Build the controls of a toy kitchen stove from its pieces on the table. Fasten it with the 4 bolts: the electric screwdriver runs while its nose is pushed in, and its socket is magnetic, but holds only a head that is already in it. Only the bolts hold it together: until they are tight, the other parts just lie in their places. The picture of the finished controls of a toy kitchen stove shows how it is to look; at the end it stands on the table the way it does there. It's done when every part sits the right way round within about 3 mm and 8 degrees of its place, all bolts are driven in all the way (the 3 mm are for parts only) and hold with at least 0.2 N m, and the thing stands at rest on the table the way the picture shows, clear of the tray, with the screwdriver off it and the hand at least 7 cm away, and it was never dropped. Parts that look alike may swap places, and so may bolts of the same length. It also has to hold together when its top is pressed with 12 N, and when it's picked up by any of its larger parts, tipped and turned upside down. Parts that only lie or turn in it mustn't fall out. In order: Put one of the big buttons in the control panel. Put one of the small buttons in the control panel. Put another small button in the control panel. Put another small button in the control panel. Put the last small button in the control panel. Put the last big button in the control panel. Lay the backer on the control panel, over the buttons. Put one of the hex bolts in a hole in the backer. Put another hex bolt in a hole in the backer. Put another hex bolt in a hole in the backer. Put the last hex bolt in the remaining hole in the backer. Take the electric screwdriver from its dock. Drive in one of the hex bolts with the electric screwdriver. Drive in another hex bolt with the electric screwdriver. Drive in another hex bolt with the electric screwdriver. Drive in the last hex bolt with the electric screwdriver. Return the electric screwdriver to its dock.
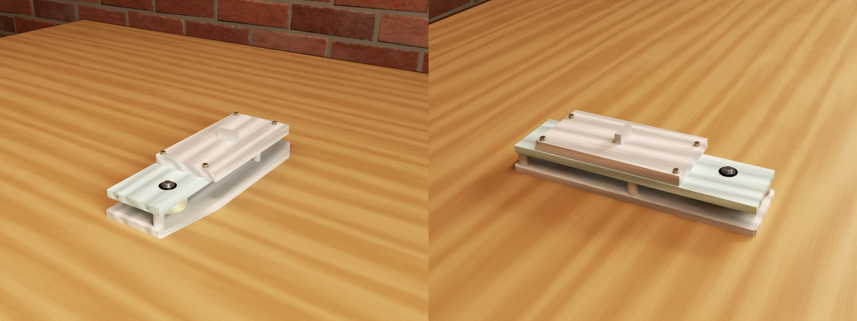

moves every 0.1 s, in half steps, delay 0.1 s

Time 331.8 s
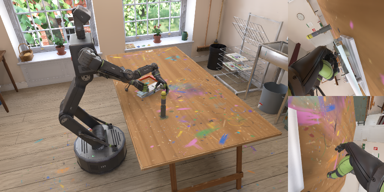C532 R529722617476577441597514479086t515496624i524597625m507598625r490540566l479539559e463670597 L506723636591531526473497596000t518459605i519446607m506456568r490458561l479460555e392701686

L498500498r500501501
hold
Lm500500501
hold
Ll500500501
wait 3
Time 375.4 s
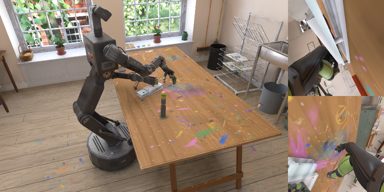C532 R552723663498568427591531526086t515496624i524597625m507598625r490540566l479539559e498673623 L523725672566531568429497570000t518459606i519447608m507456570r490459562l479461557e404702683

hold
hold
L498500500e505500509
hold
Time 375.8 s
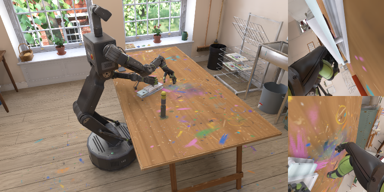C532 R552723663498568427591531526086t515496624i524597625m507598625r490540566l479539559e498673623 L523725672566531568429497570000t518459606i519447608m507456570r490459562l479461557e404702683

L498500502e508498517
hold
Lt500499500
L498498502t500502500i500498500
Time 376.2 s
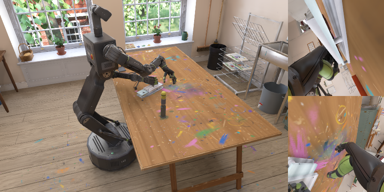C532 R552723663498568427591531526086t515496624i524597625m507598625r490540566l479539559e498673623 L523726672566531568429497570000t518459606i519447608m507456570r490459562l479461557e405702686

Lt500504500i500496500
Lt500507501i499492500m500500501r500500501
Lt500505500i499492500m500500502r500501502l500500502
Li499494500m500500503r500501503
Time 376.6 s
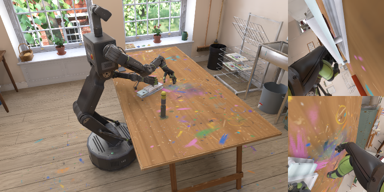C532 R552723663498568427591531526086t515496624i524597625m507598625r490540566l479539559e498673623 L523726672566531568429497570000t518463606i519443608m507456570r490459562l479461557e405702686

Li500499500l500500502
Lt500501500m499500502r500500502
hold
Li500501500
